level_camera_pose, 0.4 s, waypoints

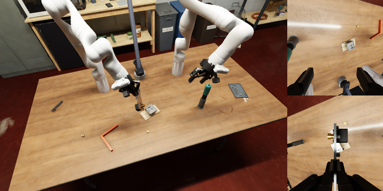R -81 622 554, 38 92 6, -92 38 -8, 5. L 269 618 622, -43 90 1, -87 -41 -29, 85. Camera 923, -4 76 65, 100 5 0
R480655388538592506408538492005 L567654406457590501413459471085

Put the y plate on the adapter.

R499654394539592507408540498000 L549654399428569502434432469085
